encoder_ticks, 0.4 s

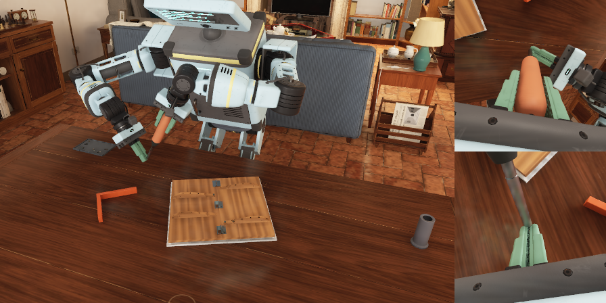R joints 94 57 -79 119 -92 53 -25, 454 -140 70, 10 59 -80, 99 -17 0, 2. L joints 121 22 -81 98 -75 72 76, 472 -40 224, -9 -49 -87, 2 -87 49, 32. Torso joints 371. Base. Camera 1484 552 784, -82 -29 -50, -34 94 1
3117,2701,1155,3400,998,2655,1764,2,3424,2298,1128,3165,1190,2869,2907,32,371,0,0,2048

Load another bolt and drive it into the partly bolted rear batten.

3116,2701,1154,3399,997,2654,1764,10,3425,2299,1129,3166,1191,2870,2908,0,371,0,0,2048
